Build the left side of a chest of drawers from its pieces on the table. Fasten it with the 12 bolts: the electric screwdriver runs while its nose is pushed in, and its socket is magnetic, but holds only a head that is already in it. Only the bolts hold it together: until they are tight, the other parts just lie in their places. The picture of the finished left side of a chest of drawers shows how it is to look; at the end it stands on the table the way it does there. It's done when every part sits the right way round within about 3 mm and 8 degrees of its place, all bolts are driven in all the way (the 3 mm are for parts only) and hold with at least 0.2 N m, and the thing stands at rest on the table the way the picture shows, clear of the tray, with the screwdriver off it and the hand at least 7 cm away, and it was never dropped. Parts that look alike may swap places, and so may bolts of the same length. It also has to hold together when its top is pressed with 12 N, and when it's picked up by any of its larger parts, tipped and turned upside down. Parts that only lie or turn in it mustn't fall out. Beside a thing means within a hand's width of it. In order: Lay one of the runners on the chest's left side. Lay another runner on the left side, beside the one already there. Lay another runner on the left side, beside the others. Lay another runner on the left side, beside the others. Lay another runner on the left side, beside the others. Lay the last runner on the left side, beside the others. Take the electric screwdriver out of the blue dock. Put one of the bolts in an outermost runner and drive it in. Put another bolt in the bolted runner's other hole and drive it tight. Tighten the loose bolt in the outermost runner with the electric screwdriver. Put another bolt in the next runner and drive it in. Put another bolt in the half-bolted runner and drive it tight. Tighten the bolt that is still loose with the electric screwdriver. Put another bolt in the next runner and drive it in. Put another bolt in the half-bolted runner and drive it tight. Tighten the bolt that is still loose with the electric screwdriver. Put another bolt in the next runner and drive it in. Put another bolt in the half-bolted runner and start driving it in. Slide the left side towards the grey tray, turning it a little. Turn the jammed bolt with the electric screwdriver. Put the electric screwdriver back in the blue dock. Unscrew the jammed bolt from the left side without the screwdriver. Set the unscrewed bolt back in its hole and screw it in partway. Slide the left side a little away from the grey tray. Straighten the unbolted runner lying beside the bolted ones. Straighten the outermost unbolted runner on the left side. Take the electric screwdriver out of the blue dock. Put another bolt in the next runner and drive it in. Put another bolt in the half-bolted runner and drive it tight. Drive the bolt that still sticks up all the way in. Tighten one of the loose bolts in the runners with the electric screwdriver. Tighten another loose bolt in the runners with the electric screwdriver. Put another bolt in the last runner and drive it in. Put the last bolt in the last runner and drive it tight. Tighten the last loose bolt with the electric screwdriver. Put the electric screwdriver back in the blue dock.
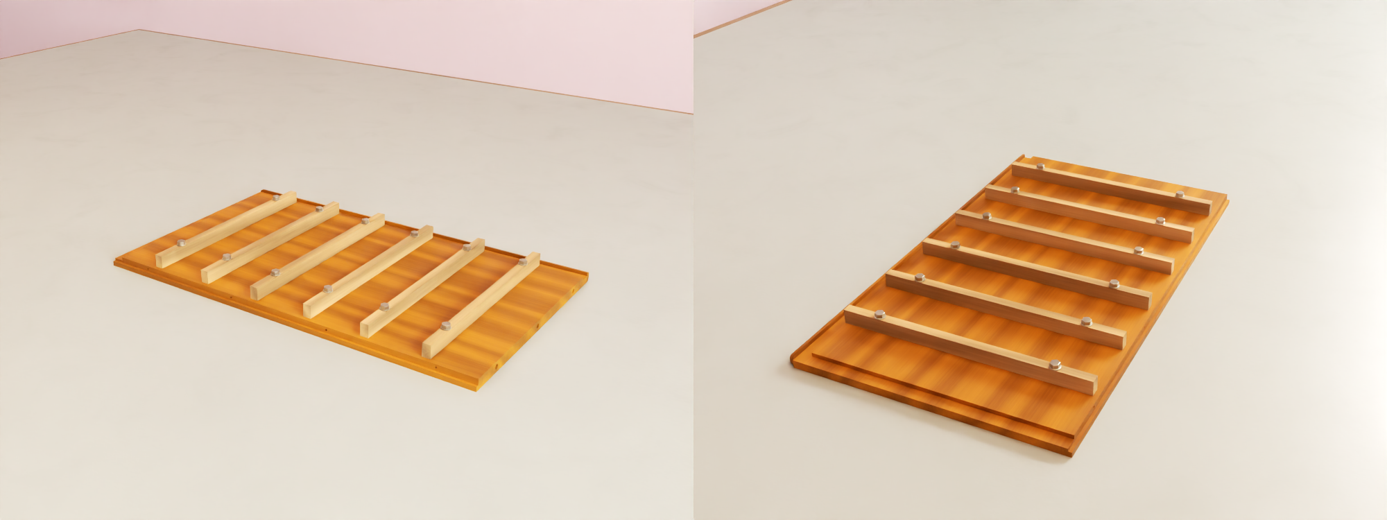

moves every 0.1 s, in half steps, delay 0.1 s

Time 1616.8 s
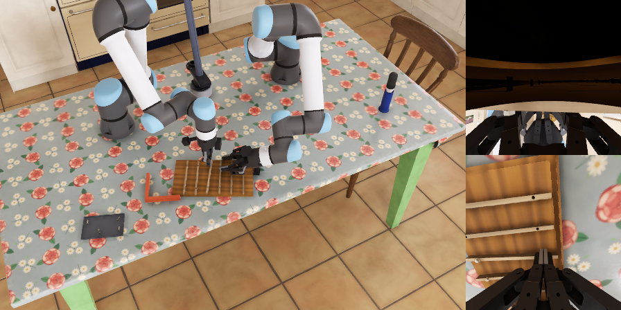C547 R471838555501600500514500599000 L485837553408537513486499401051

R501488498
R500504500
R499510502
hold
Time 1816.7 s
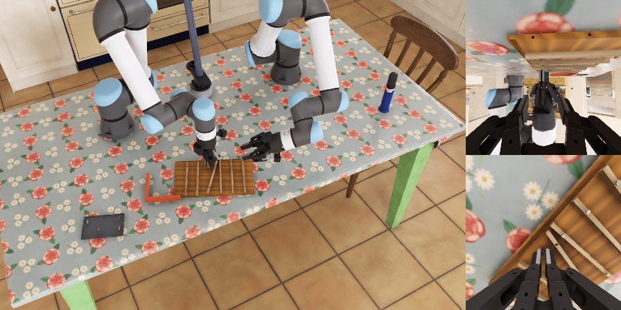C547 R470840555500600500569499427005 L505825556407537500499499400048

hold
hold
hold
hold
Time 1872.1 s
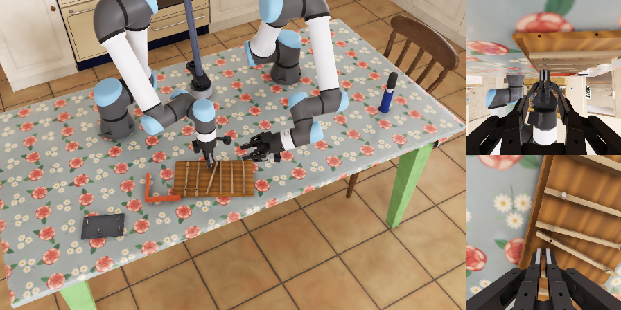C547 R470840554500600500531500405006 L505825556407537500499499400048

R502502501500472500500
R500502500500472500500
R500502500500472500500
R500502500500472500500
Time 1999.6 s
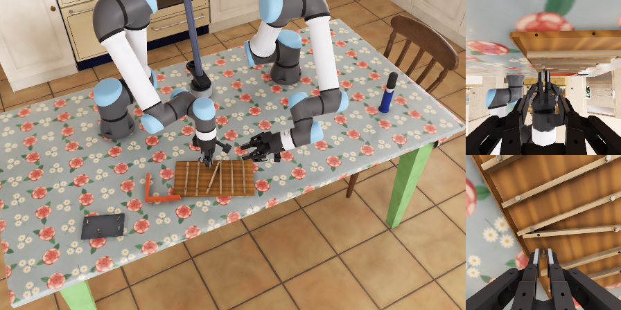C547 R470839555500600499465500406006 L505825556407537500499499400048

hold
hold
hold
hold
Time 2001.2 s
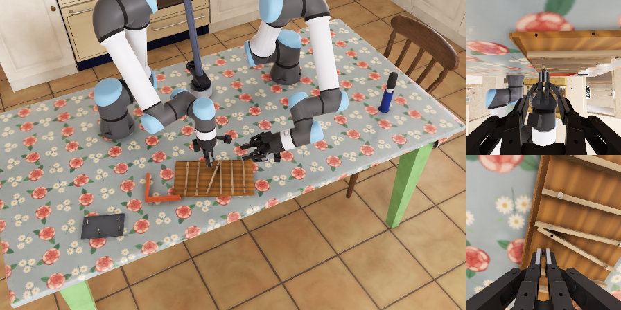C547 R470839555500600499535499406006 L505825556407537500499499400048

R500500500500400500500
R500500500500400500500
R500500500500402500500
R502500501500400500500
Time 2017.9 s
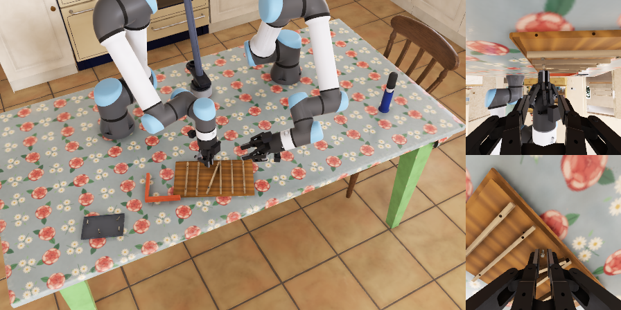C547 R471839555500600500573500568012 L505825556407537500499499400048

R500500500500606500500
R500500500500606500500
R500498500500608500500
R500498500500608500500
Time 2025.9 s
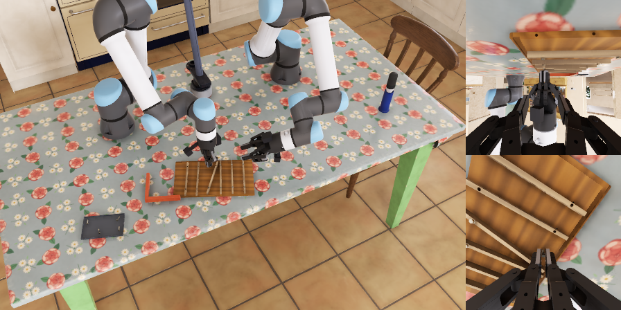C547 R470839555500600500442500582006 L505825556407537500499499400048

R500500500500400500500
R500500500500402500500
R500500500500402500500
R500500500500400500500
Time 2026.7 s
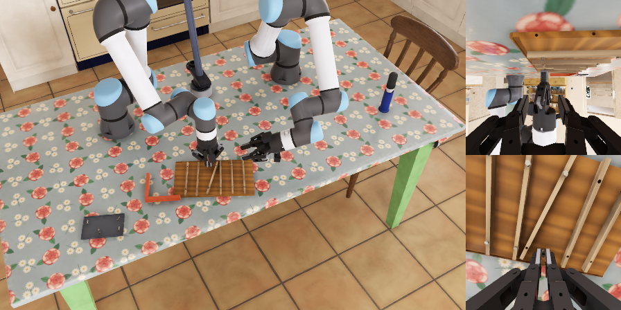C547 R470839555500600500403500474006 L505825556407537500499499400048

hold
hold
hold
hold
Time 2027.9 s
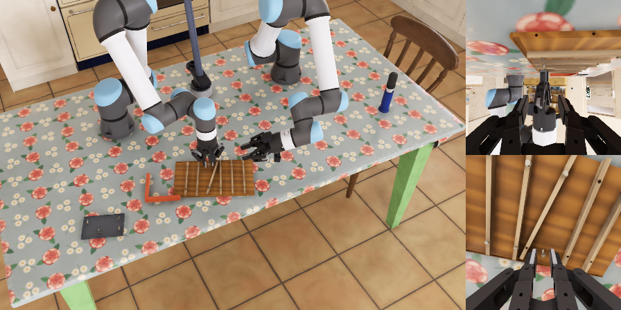C547 R470839555500600500403500475020 L505825556407537500499499400048

hold
hold
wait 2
R500500500500508500500
R500500500500546500500
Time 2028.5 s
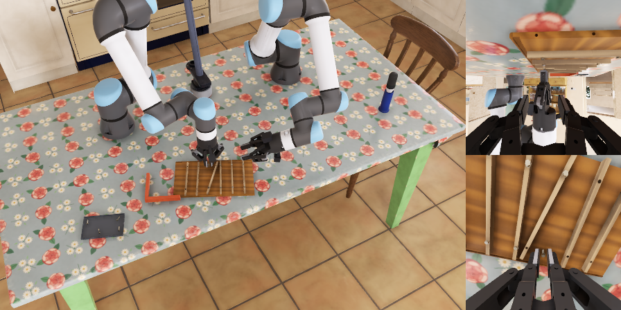C547 R470839555500600500403500475012 L505825556407537500499499400048

R500500500500586500500
R500500500500604500500
R500500500500608500500
R500500500500606500500
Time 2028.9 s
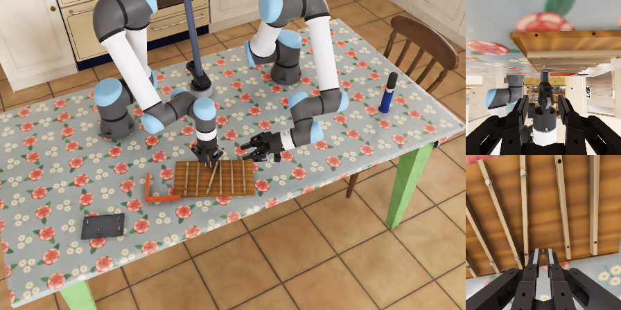C547 R470839555500600500404500529012 L505825556407537500499499400048

R500500500500606500500
R500500500500608500500
R500500500500608500500
R500500500500608500500
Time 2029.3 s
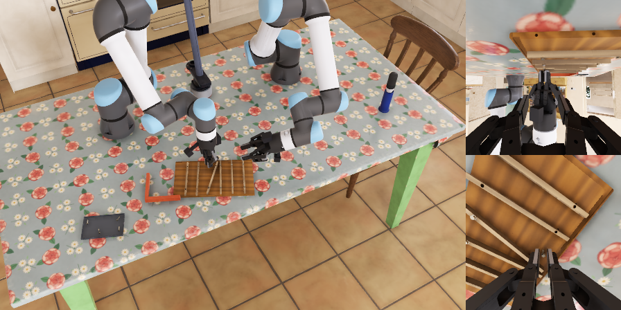C547 R470839555501600500455500589012 L505825556407537500499499400048

R500500500500608500500
R500500500500608500500
R500500500500608500500
R500500500500606500500
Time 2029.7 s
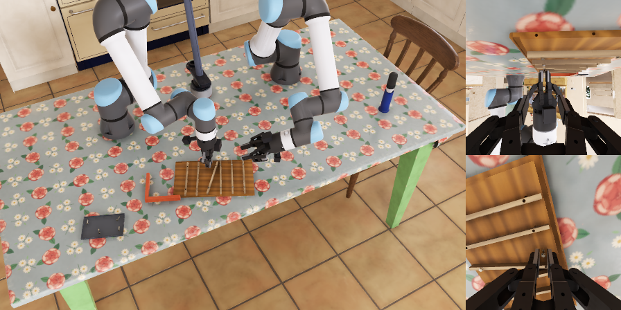C547 R471839555501600500536500593012 L505825556407537500499499400048

R500500500500606500500
R500500500500606500500
R500500500500608500500
R500500500500606500500
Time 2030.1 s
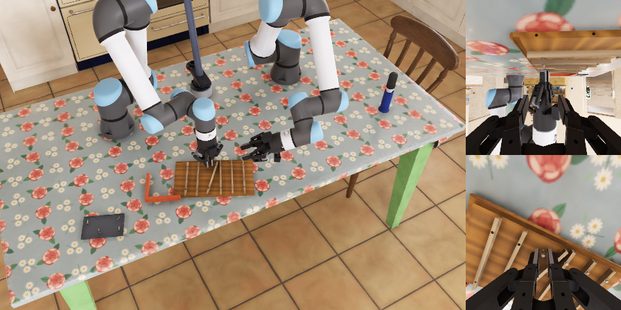C547 R471839555501600499592500538012 L505825556407537500499499400048

R500500500500606500500
R500500500500608500500
R500500500500606500500
R500500500500606500500
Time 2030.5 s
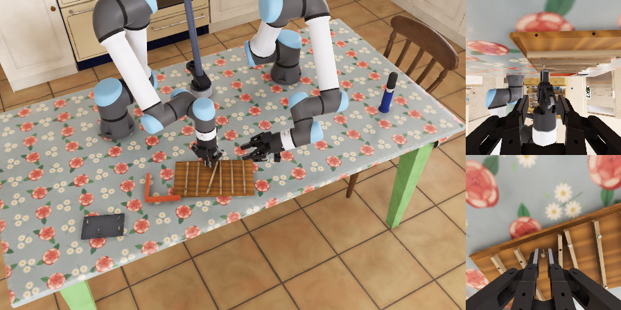C547 R470839555500600499591499459012 L505825556407537500499499400048

R500500500500608500500
R500500500500608500500
R500500500500608500500
R500500500500606500500
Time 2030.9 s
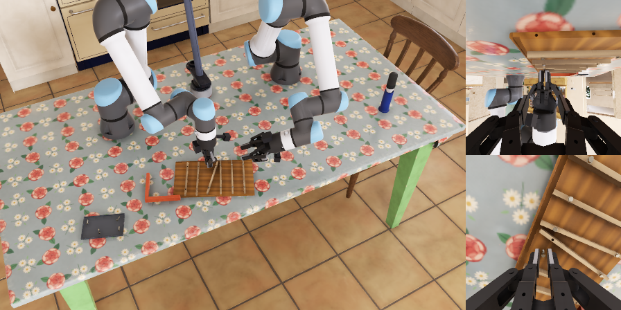C547 R470839555500600500532500405012 L505825556407537500499499400048

R500500500500598500500
R500500500500562500500
hold
hold
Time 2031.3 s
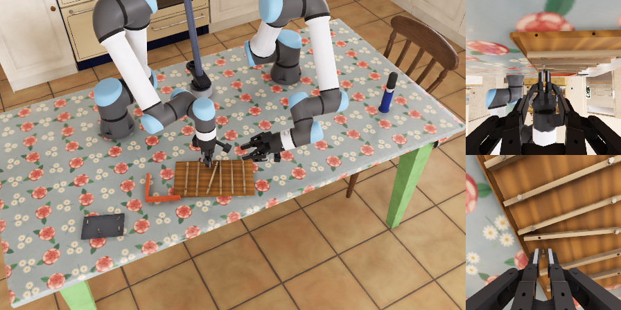C547 R470839555500600500466500406012 L505825556407537500499499400048

hold
hold
hold
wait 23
R500500500500500500488
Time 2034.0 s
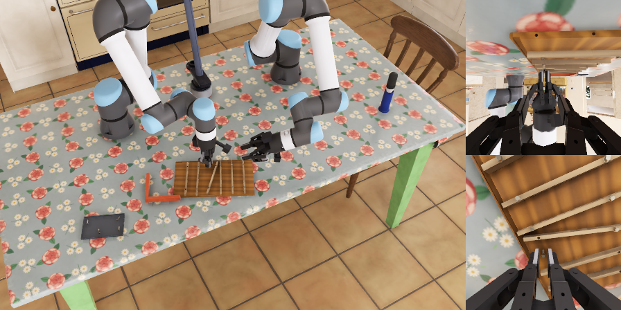C547 R470839555500600500465500406012 L505825556407537500499499400048

hold
hold
hold
hold
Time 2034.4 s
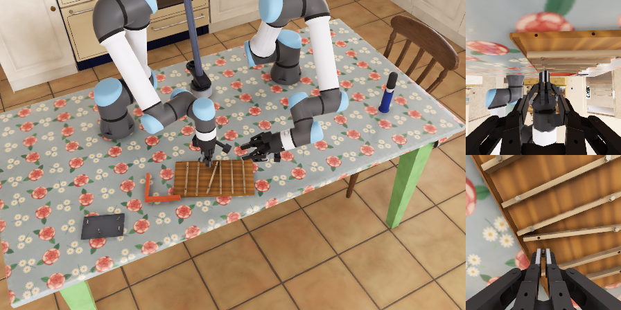C547 R470839555500600500465500406005 L505825556407537500499499400048

hold
hold
hold
hold
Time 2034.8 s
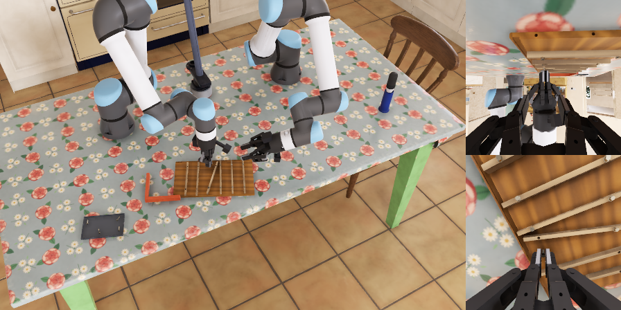C547 R470839555500600500465500406006 L505825556407537500499499400048

hold
hold
hold
R501500498500488500500
R501500498498450499500
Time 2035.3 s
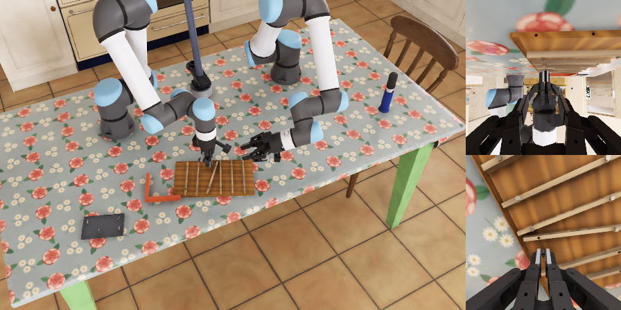C547 R470839555500600500465500406006 L505825556407537500499499400048

R501500498498416499500
R500500500500404500500
R500500500500402500500
R500500500500400500500
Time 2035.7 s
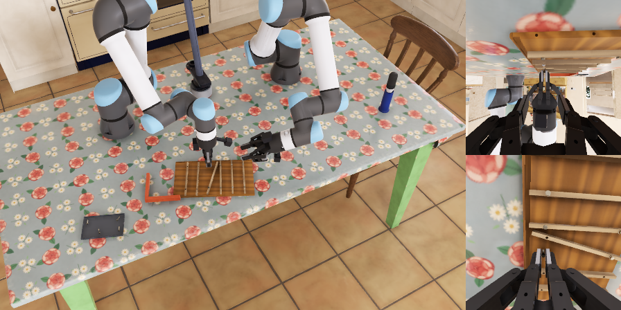C547 R470839555500600500518500402006 L505825556407537500499499400048

R500500500500400500500
R500500500500400500500
R500500500500400500500
R500502500500402500500
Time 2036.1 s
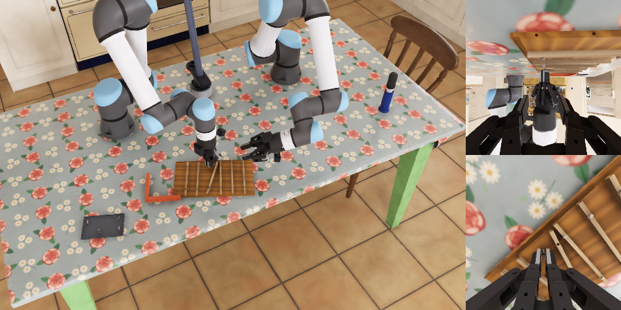C547 R470839555501600499581499442006 L505825556407537500499499400048

R500502500500400500500
R500502500500400500500
R500502500500400500500
R500502500500400500500
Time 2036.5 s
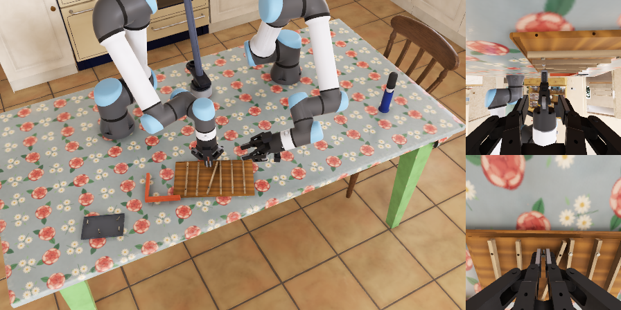C547 R470839555501600499599499513006 L505825556407537500499499400048

R500502500500400500500
R500502500500402500500
R500502500500400500500
R500502500500400500500
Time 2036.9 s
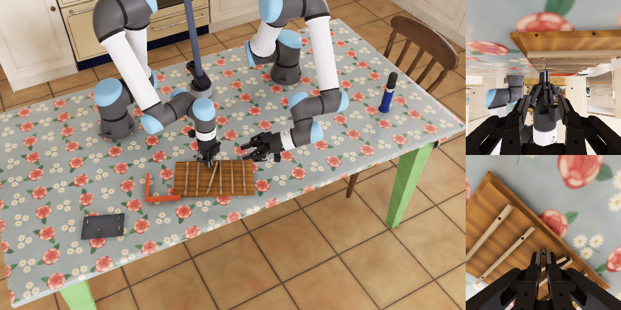C547 R470839555501600500563500578006 L505825556407537500499499400048

R500502500500402500500
R500502500500400500500
R500500500500400500500
R500500500500402500500
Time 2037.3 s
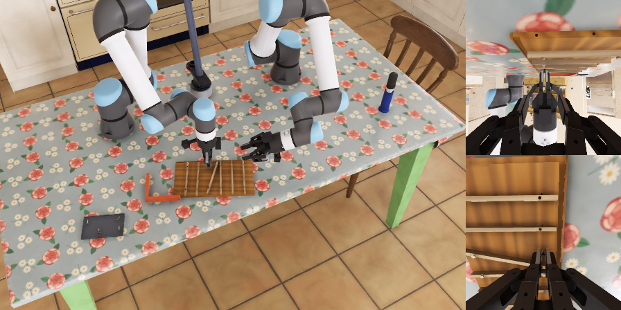C547 R470839555501600500491500600006 L505825556407537500499499400048

R500502500500402500500
R500502500500400500500
R500502500498400499500
R500502500498402499500
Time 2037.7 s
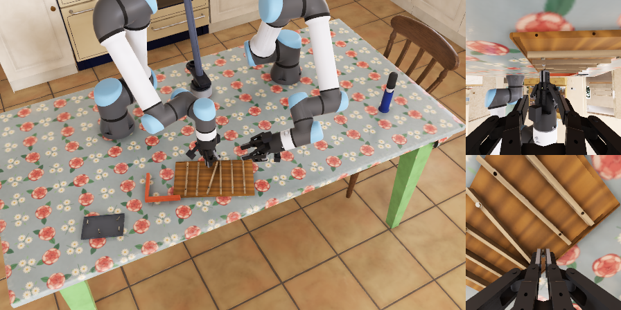C547 R470839555500600500425500566006 L505825556407537500499499400048

R500502500500402500500
R500502500500400500500
R500502500500412500500
R500502500500450500500
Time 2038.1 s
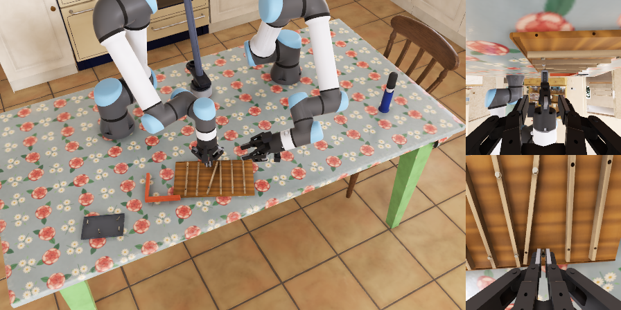C547 R470839555500600500400500497006 L505825556407537500499499400048

hold
hold
hold
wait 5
R500502500500502500514
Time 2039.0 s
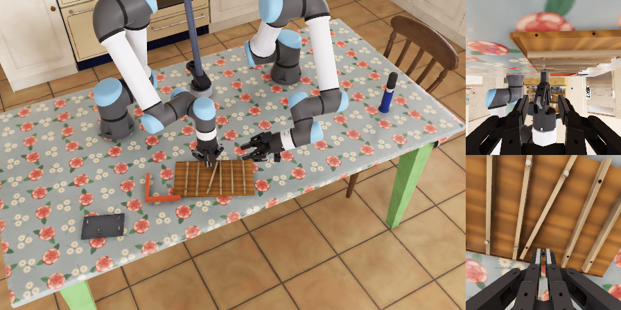C547 R470839555500600499403500474006 L505825556407537500499499400048

R500500500500502500506
hold
hold
hold
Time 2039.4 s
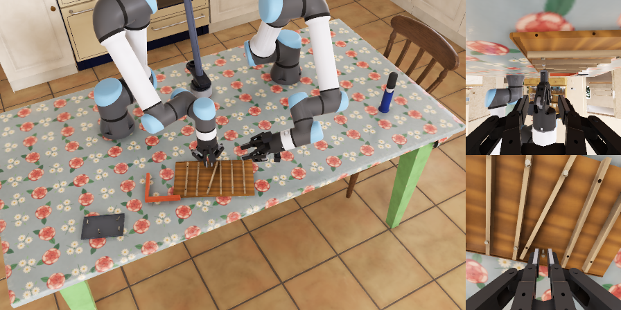C547 R470839555500600500403500475012 L505825556407537500499499400048

hold
R500500500500504500500
R500500500500540500500
R500500500500584500500
R500500500500604500500
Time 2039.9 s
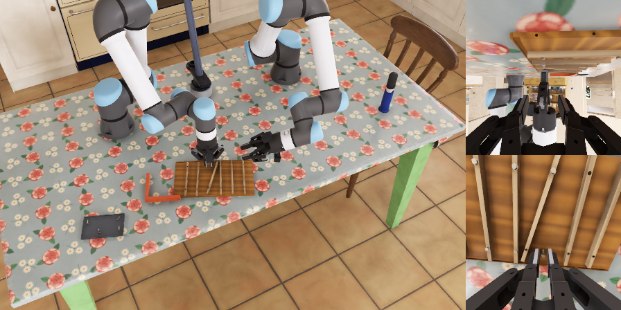C547 R470839555500600500400500496012 L505825556407537500499499400048

R499500502500608500500
R499500502500608500500
R500498500500606500500
R500498500500608500500
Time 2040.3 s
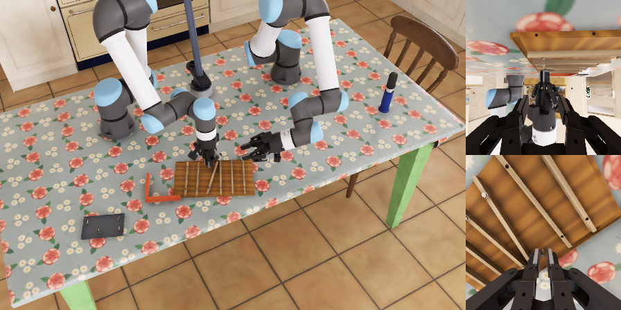C547 R470839555500600500429501571012 L505825556407537500499499400048

R500500500500606500500
R500500500500606500500
R501500498500608500500
R500500500500608500500
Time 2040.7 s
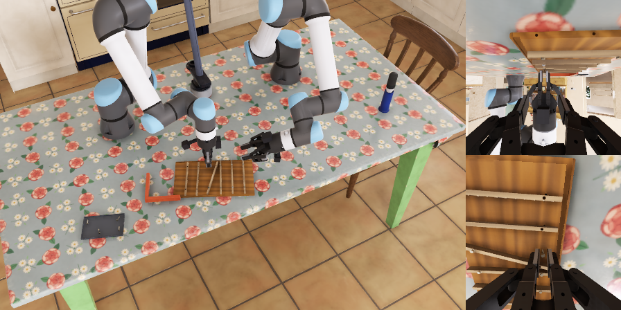C547 R470839555501600499503501600012 L505825556407537500499499400048

R500500500500608500500
R500500500500606500500
R500500500500606500500
R500500500500608500500
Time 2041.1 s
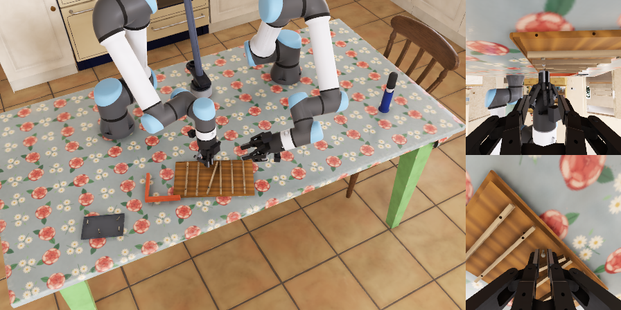C547 R470839555500600499575500566012 L505825556407537500499499400048

R500500500500606500500
R500500500500606500500
R500500500500606500500
R500500500500606500500
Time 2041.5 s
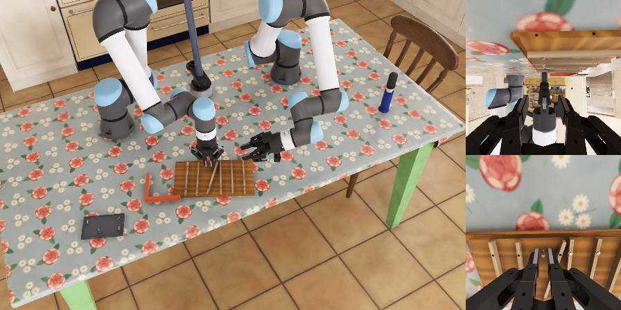C547 R470839555500600499600500490012 L505825556407537500499499400048

R500500500500606500500
R500500500500608500500
R500500500498608499500
R500500500498606499500
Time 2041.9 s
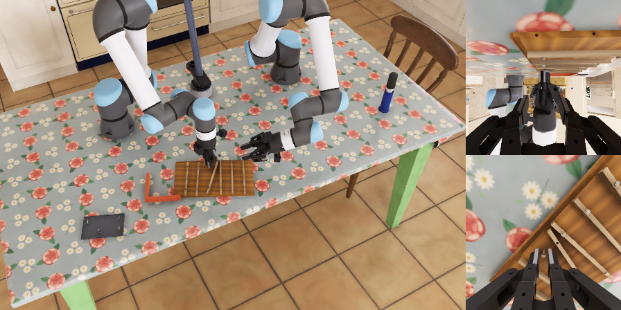C547 R470839555500600500561500421012 L505825556407537500499499400048

R500500500500608500500
R500500500500608500500
R500500500500602500500
R500500500500566500500
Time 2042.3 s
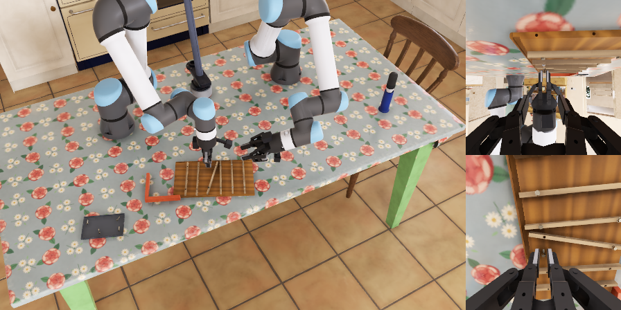C547 R470839555500600499484499401012 L505825556407537500499499400048

hold
hold
hold
R500500500500500500500
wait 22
R500500500500500500488
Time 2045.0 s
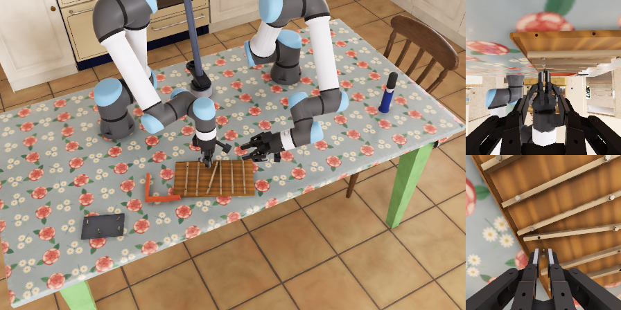C547 R470839555500600499465500406012 L505825556407537500499499400048

hold
hold
hold
hold
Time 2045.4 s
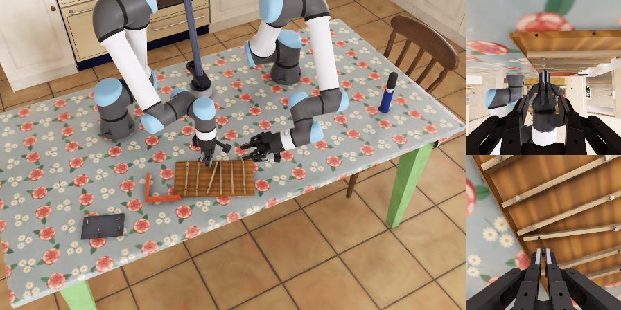C547 R470839555500600500465500406006 L505825556407537500499499400048

hold
hold
hold
hold
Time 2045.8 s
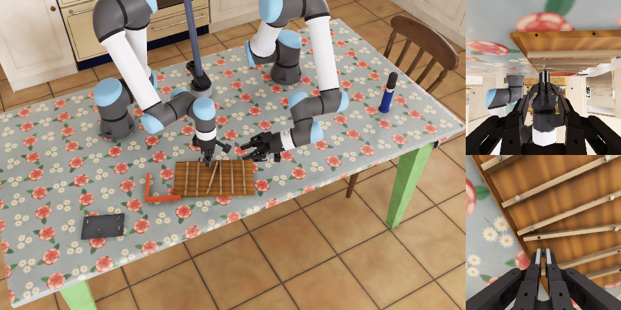C547 R470839555500600499465500406006 L505825556407537500499499400048

hold
hold
hold
hold
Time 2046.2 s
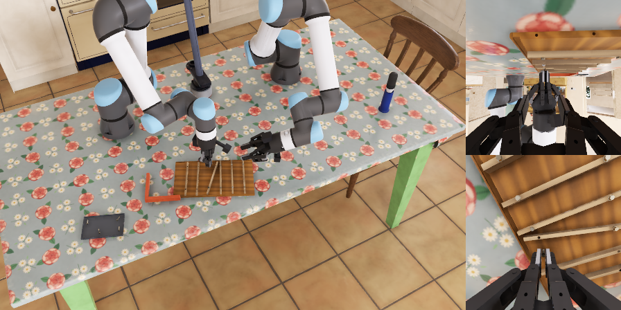C547 R470839555500600499465500406006 L505825556407537500499499400048

R500500500500480500500
R500500500500442500500
R500500500500412500500
R500500500500402500500
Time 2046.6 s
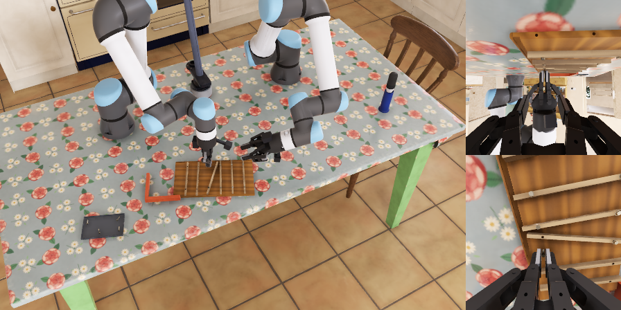C547 R470839555500600499494499400006 L505825556407537500499499400048

R500500500500400500500
R502500501500400500500
R500500500500400500500
R500500500501402498500
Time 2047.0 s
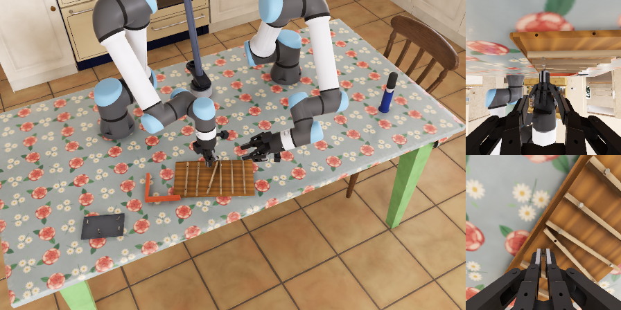C547 R470839555500600499564499423006 L505825556407537500499499400048

R500500500502400501500
R500500500500400500500
R500500500500400500500
R499500502500400500500
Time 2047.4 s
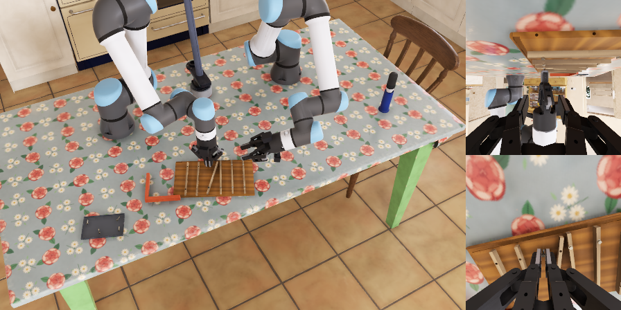C547 R470839555501600499599499489006 L505825556407537500499499400048

R499500502500402500500
R499500502500400500500
R500500500500402500500
R500500500499402502500
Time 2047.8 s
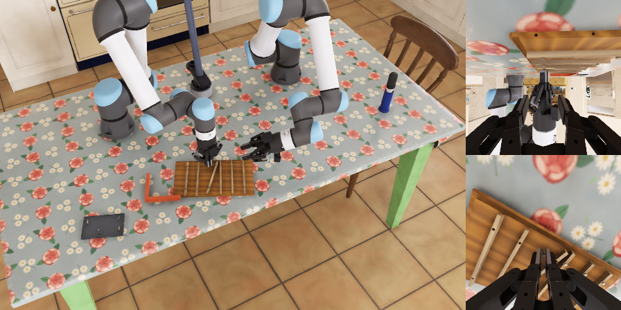C547 R470839555501600499580499560006 L505825556407537500499499400048

R500500500499400502500
R500500500500400500500
R500500500502400501500
R500500500500400500500
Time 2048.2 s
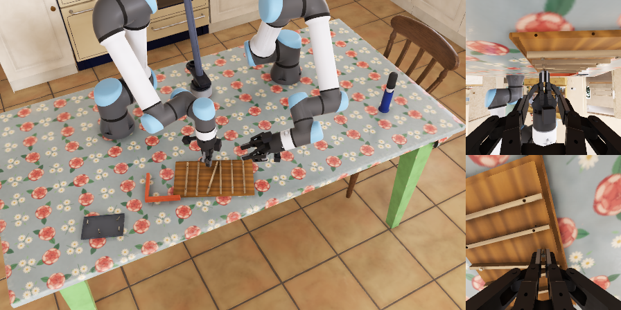C547 R471839555501600500516500599006 L505825556407537500499499400048

R500500500500402500500
R500502500500402500500
R500502500500400500500
R500502500500400500500
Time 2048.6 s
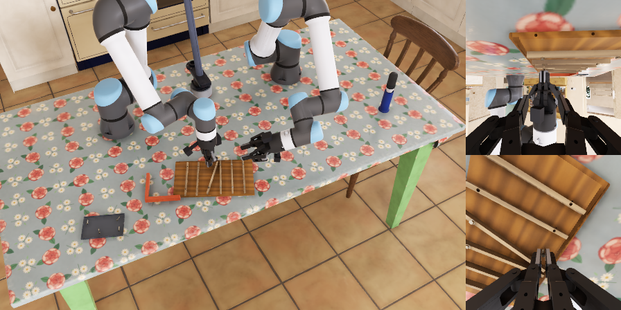C547 R470839555501600500444500583006 L505825556407537500499499400048

R498502499500400500500
R498502499500402500500
R499502497498402499500
R501502498498400499500
